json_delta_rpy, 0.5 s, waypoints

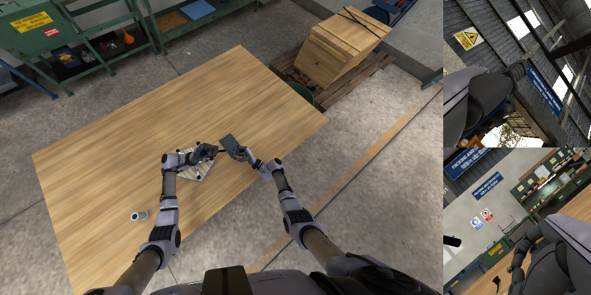R 478 -99 99, 14 99 -8, 96 -12 24, 0, tips 15 40 108, 21 51 109, 5 44 66, -12 41 59, -27 39 54. L 378 -3 343, -62 -70 34, -71 32 -63, 0, tips 67 -95 79, 22 -45 77, 5 -43 75, -11 -41 74, -28 -45 74. Base. Camera 215 -7 890, 36 -4 -93, -12 -99 0

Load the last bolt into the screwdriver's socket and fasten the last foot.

{"right": {"position": {"x": -0.1, "y": 0.1, "z": 5.0}, "rotation": {"roll": -0.6, "pitch": 0.0, "yaw": -0.3}, "thumb": {"thumb_x": 1.3, "thumb_y": 3.2, "thumb_z": -1.0}, "index": {"index_x": 0.1, "index_y": -4.1, "index_z": -3.8}, "middle": {"middle_x": 0.0, "middle_y": -0.2, "middle_z": -1.0}, "ring": {"ring_x": 0.0, "ring_y": 0.5, "ring_z": -1.4}, "little": {"little_x": -0.1, "little_y": 0.3, "little_z": -0.5}}, "left": {"position": {"x": 4.8, "y": -5.0, "z": -5.5}, "rotation": {"roll": 0.4, "pitch": -0.1, "yaw": 0.4}, "thumb": {"thumb_x": -2.6, "thumb_y": -0.8, "thumb_z": 0.4}, "index": {"index_x": 0.1, "index_y": -0.1, "index_z": -2.9}, "middle": {"middle_x": 0.0, "middle_y": -0.5, "middle_z": -4.4}, "ring": {"ring_x": -0.1, "ring_y": -1.3, "ring_z": -3.0}, "little": {"little_x": -0.2, "little_y": 0.1, "little_z": -1.3}}, "base": {"forward": 0.0, "left": 0.1, "turn_left": 0.0}}
